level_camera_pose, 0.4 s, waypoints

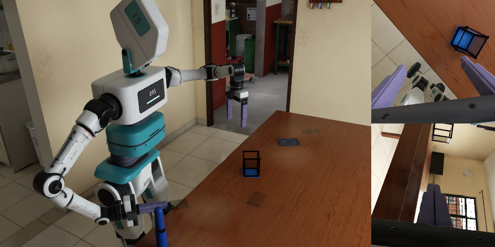R -139 912 1192, 98 0 21, 0 -100 0, 0. L 214 699 1558, 0 100 0, 44 0 -90, 110. Base. Camera 1700, -2 41 91, 100 5 0
R465728548598500521500400500000 L554675640500600500544500410110 B500500500

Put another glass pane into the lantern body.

R497718548580533549531406514000
